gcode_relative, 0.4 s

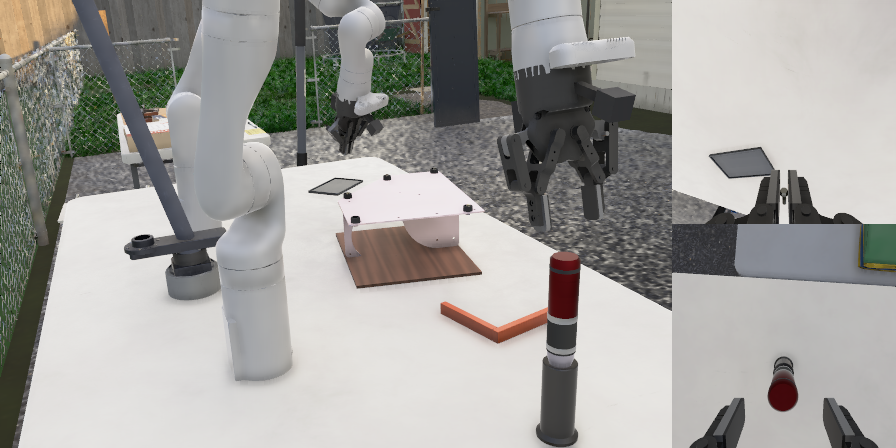R 351 -638 286, 2 -23 -97, -100 -6 0, 60. L 420 293 176, -1 45 -89, -92 -35 -16, 6. Camera -79 -1207 510, 28 91 -32, 95 -31 -6

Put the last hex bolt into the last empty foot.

T2 G91 G1 X-19.8 Y-65.4 Z13.4 A3.0 B-12.5 C7.9 S5.1
